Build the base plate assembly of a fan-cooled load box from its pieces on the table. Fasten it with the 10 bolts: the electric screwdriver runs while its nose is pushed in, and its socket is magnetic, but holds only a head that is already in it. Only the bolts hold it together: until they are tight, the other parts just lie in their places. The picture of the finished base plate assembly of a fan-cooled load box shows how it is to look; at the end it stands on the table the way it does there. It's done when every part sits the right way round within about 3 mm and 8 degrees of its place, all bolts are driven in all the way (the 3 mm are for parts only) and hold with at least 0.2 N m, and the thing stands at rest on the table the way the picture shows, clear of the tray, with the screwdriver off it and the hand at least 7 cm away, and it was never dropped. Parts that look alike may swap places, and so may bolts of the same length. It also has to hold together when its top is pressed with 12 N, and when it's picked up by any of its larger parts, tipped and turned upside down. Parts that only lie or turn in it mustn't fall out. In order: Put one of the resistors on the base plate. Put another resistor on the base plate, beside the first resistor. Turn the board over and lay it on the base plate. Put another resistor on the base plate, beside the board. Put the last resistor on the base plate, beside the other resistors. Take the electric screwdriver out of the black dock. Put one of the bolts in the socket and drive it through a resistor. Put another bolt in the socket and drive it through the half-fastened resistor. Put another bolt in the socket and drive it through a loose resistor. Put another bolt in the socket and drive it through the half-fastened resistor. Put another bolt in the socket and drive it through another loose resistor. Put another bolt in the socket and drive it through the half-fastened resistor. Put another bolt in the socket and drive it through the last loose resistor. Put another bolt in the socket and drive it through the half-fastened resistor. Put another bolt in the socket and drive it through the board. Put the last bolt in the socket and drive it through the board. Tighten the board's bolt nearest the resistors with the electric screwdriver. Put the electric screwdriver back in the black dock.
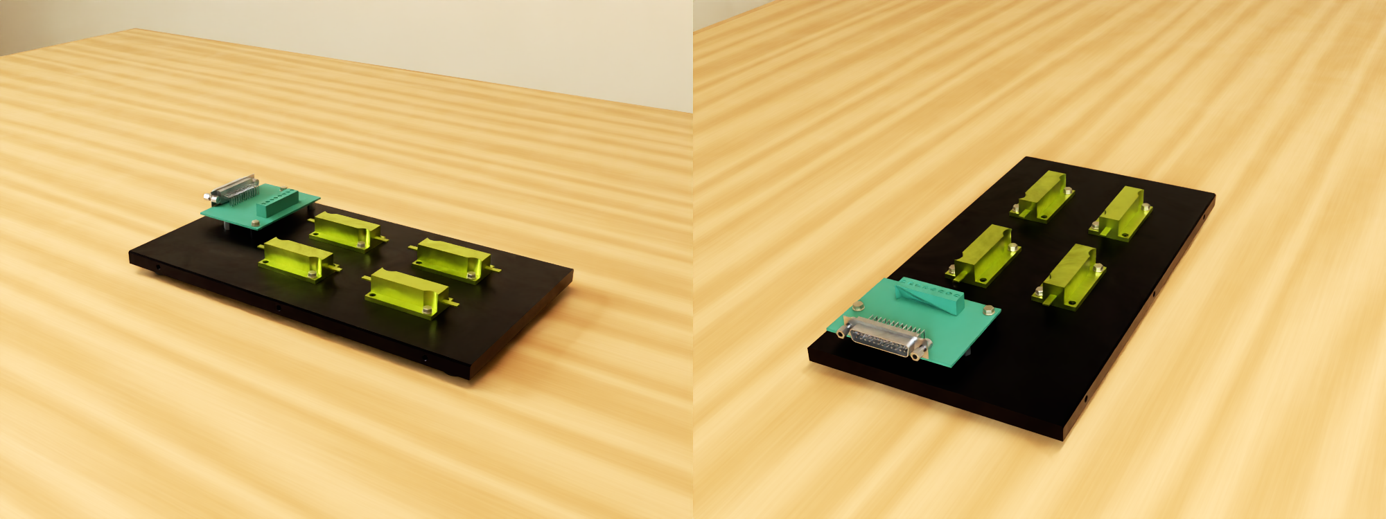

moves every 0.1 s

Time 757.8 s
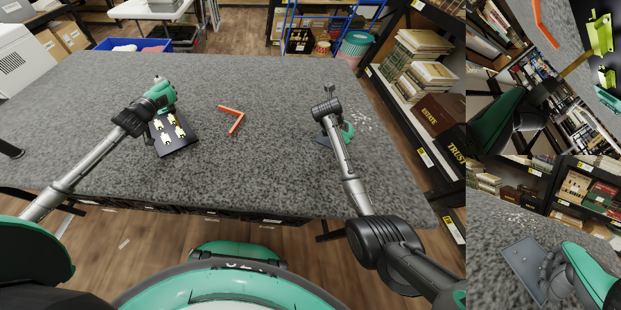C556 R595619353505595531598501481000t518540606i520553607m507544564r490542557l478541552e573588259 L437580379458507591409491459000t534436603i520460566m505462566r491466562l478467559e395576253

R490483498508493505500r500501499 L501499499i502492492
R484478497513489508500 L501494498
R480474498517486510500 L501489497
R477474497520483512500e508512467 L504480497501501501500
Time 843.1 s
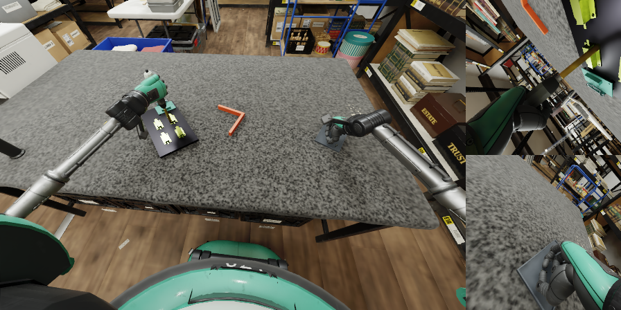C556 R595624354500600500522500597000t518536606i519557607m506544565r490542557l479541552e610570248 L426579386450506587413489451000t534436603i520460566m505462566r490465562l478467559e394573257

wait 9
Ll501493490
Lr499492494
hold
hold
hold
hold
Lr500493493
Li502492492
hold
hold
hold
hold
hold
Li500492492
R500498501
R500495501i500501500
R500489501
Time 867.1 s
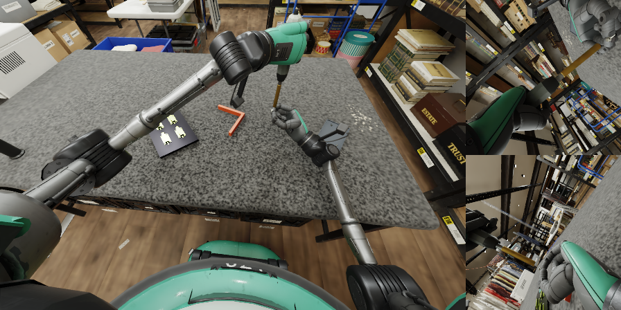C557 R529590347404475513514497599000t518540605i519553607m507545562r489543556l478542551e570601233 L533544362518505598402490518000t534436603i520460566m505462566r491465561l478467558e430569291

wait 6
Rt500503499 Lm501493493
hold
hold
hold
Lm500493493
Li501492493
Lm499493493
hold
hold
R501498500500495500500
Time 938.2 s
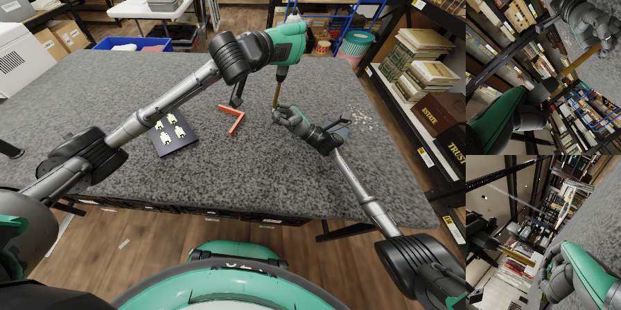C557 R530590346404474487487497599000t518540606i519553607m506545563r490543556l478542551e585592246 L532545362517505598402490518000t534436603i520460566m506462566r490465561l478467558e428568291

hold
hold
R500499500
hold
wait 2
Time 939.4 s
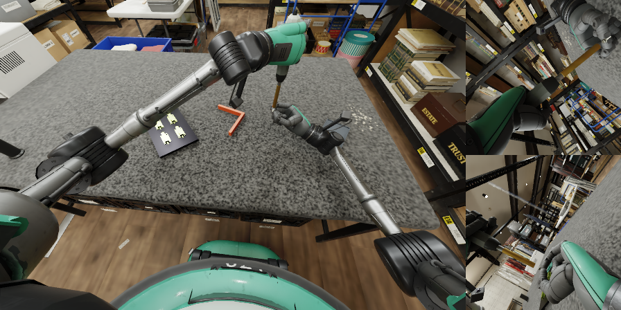C557 R530590346404474486486497599000t518540606i519553607m506545563r490543556l478542551e585592246 L532545362517505598402490518000t534436603i520460566m506462566r490465561l478467558e428568291

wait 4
R500498499 Lm499492494
R500495499500502500500
R500493500500503500500e505499495
R500493500500503500500 Li500492492
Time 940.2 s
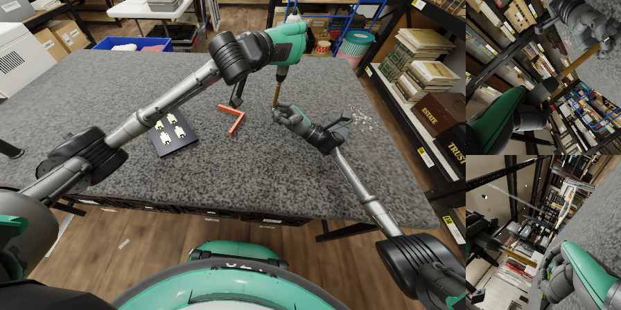C557 R529588346404474488488497599000t518540606i519553607m506545563r490543556l478542551e586592245 L532545362517505598402490518000t534436603i520460566m505461566r490465561l478467558e428568291

R500495499
R500498499 Lm500493493
R500498499
Li501492492
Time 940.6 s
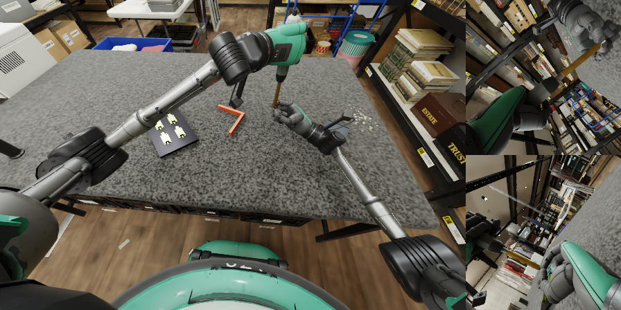C557 R530587346404474489490497599000t518540606i519553607m506545563r490543556l478542551e587592245 L532545362517505598402490518000t534436603i520460566m505461566r490465561l478467558e428568291

hold
hold
hold
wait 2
R500499500
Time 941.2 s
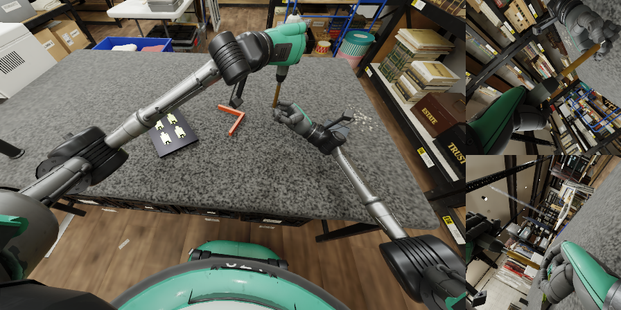C557 R530587346404474489489497599000t518540606i519553607m506545563r490543556l478542551e587592245 L532545362517506598402490518000t534436603i520460566m505461566r490465561l478467558e428568291

R500499501
R499499501
R498499500500498500500
R498499499 L500499499500500500500m500492492
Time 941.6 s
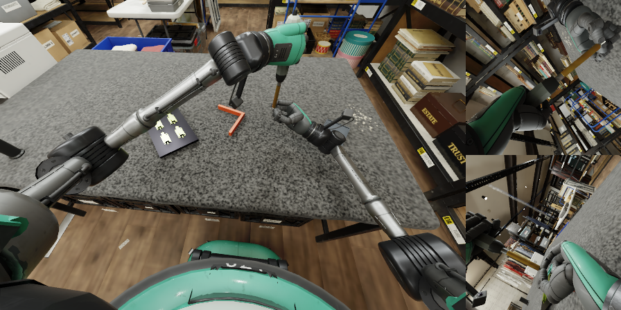C557 R529587347404474488488497599000t518540606i519553607m506545563r490543556l478542551e587592245 L532545362517506598402490518000t534436603i520460566m505461566r490465561l478467558e428568291

R499499499501497500500
R500499499 Li502492492m500493493
R501499499500497499500t500504498
R501499500500497499500
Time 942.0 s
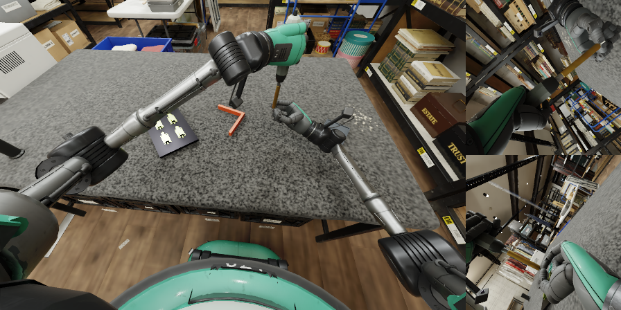C557 R529587346405474484484497599000t518540606i519553607m506545563r490543556l478542551e587591247 L532545362517505598402489518000t534436603i521460565m505462566r490465561l478467558e428568291

R501499501500497500500 L500499500m500492493
R500499501500498500500
R499499502500498500500i501496498
R499499501500497500500 Li500492492l501493490
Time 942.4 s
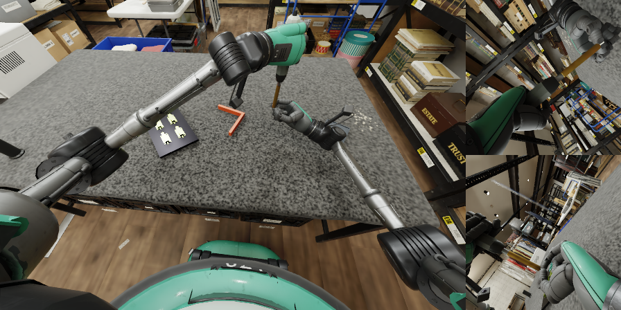C557 R529587347405474481481497598000t518540606i519553607m506545563r490543556l478542551e587590249 L532545362517505598402489518000t534436603i521460566m506462566r490465561l478467558e428568291

R498500500
R498500499500498500500
R499499498500497500500
R500499499500497500500 L500499499
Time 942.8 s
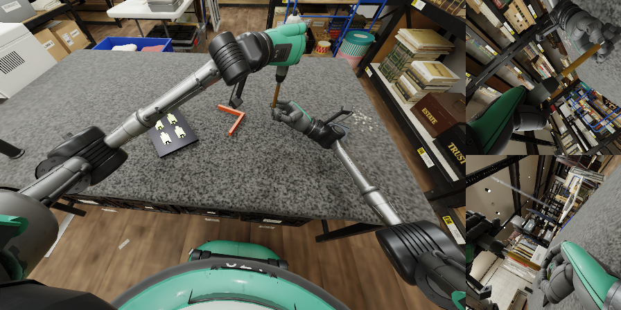C557 R529587346406474477477497597000t518540606i519553607m506545563r490543556l478542551e586590251 L532545362518505598402489518000t534436603i520460565m506462566r490465561l478467558e428568291

R501499499500498500500 Li501492493l500493490
R501499500500498500500
R500499500
hold
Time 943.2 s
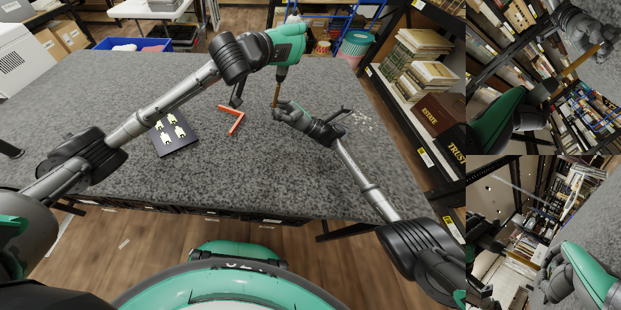C557 R529587346407474476475497597000t518540606i519553607m506545563r490543556l478542551e586589252 L532545362517505598402489518000t534436603i520460566m506461566r490465561l478467558e428568291

R499502499
R500502499
hold
Ri500497498
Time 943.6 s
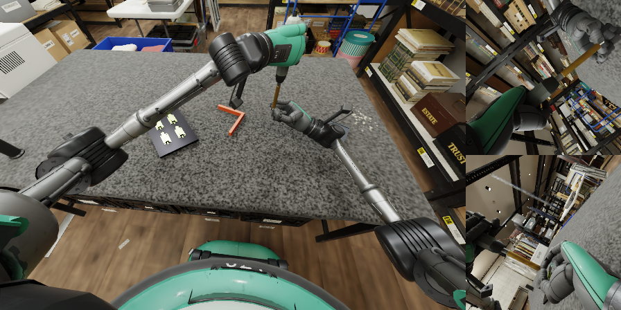C557 R529587346407474476475497597000t518540606i519553608m506545563r490543556l478542551e586589252 L532545362517505598402489518000t534436603i520460566m506461566r490465561l478467558e428568291

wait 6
Lr500493493
hold
hold
hold
Lr499493493
hold
hold
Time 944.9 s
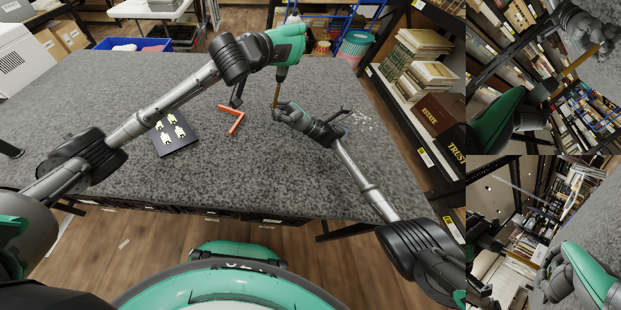C557 R529587346407474476475497597000t518540606i519553607m506545563r490543556l478542551e586589252 L532545362517505598402489518000t534436603i520460566m506461566r491465561l478467558e428568291

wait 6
Lr499493493
hold
hold
hold
hold
Li500492492
R500500500t500503498
Rt500501499i500499499
Rt500499500i500501500
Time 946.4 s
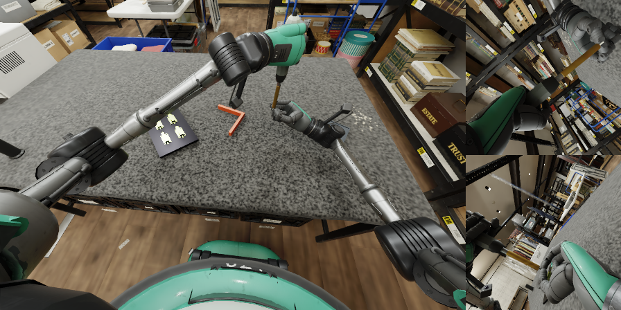C557 R529587346407474476475497597000t518540606i519553607m506545563r490543556l478542551e586589252 L532545362517505598402489518000t534436603i520460566m506461566r491465561l478467558e428568291

hold
Rt500498500i500502500
Rt500498500i500502500 Li501492492
Rt500498500
Ri500502500m500499505r500498504l501498503
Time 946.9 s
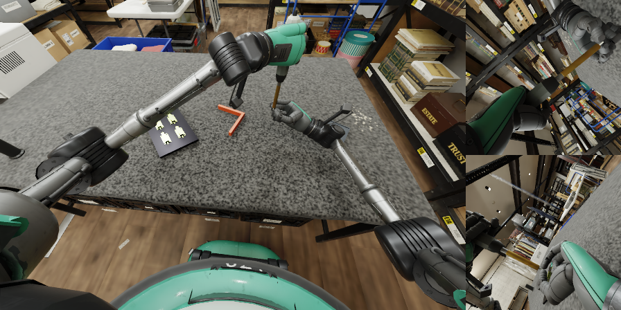C557 R529587346407474476475497597000t518538606i519555607m506545563r490543556l478542551e586589252 L532545362517505598402490518000t534436603i520460566m506461566r491465561l478467558e428568291

Rt500498500i499503500m500498507r500499504l500499503
R499500500t500497500i499504500m500499509r500498507l500499504
Rl500499502 Ll500493490
R503501500t500498501m500501504r500500504l501498504 L498497500
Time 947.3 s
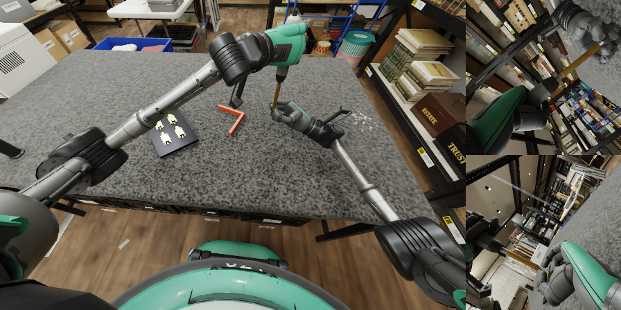C557 R529588347407474476475497597001t518536606i518560607m506543572r490540562l478541555e585589252 L532545362517505598402490518000t534436603i520460566m506461566r491465561l478467558e428568291

R509501501r500500502 L495495501
R517502502499501499500m500500502r500500502l501499503 L488492503
R523503502498502497500m500500501r500500502 L480492505
R529507501494505494500r500500502l500500502 L469493508499498500500
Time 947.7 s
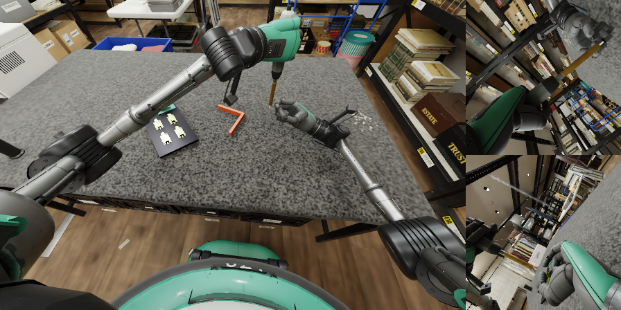C557 R535589347406475477477499597002t518534607i518560608m506543574r490541565l479539559e587588252 L528543363517505598402490518000t534436603i520460566m506461566r491465561l478467558e425566291

R532509500491508490500e528492483 L461495510499495500500
R532511496486511486500 L455497511499492500500i501492492
R529510492483514483500t500498499i500502500 L451499512500490501500
R527511490481516482500 L449501512500489501500
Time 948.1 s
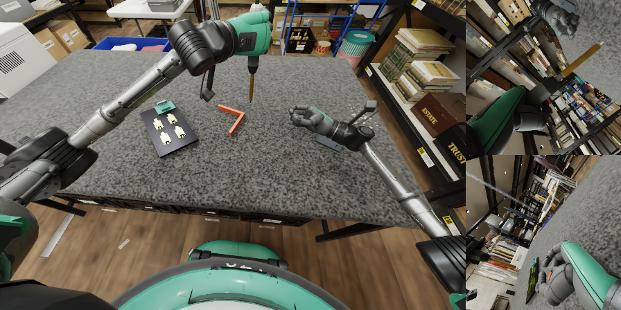C557 R547594347401490494492519598002t518534607i518560607m506543574r490541566l479539560e601584242 L510542368508505600401489509000t534436603i520460566m506461566r491465561l478467558e414565287

R525509491481516481500t500497500i500502500 L449504512500487500500
R522509493481515481500t500493502i499506500 L450507512499486500500
R520509494482514482500t500497500i499502500 L450509513499486500500m499492494
R520508494483514483500t500493500i499507500 L450509513499486500500
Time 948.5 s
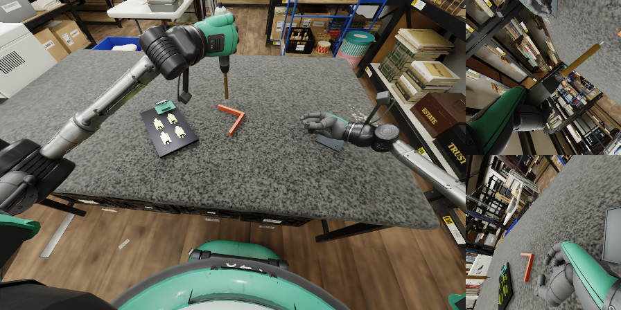C557 R556599345403517514521542588011t518529607i517565608m506543574r490541566l479539560e618567235 L489544373491505599401489491000t534436603i520460566m505461566r491465561l478467558e405566280

R520507493484513484500t500498499i500502500 L450509513500486500500
R520506493484513484500t499493500i499507500 L451510514500486500500r499493493
R520507494483514484500t500498500i500502500 L452513516499487500500m500493493
R521508494482515482500t499493501i499507500 L452515515499487500500
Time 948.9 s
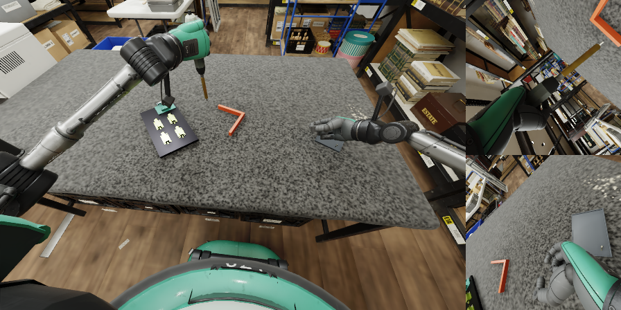C557 R565603342413543525546553571019t517523606i517571608m506543574r490541566l479539560e624553234 L469549378473506596404489473000t534436603i520460566m505461566r490465561l478467558e399567274

R522509494481516481500t498490504i498510504 L452515513500487501500i502492493
R523510494480517480500t497487508i498513508 L453515512500487500500
R524510494479517480500i499509508 L453514513500487500500
R524511495479517479500e491504526 L453514513499486500500
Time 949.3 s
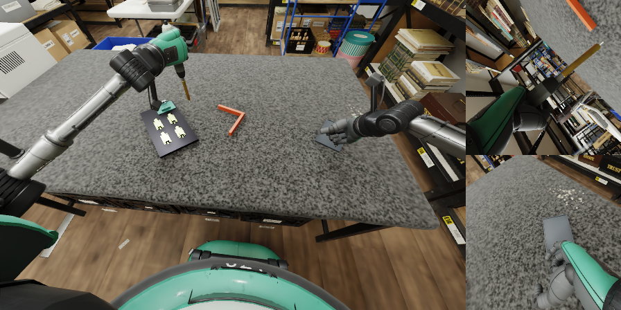C557 R575608340435571527574552543037t515512613i515583615m506543574r490541566l479539560e623552239 L449555384456505590410489457000t534436603i521460566m505461566r490465561l478467558e395568269

R523511496479517479500t500498502 L453515513499487500500
R523512497478517479500 L453516513499488500500i500492492
R522513495478517480500 L453517513500489500500
R519512495480515482500 L454519511500491500500
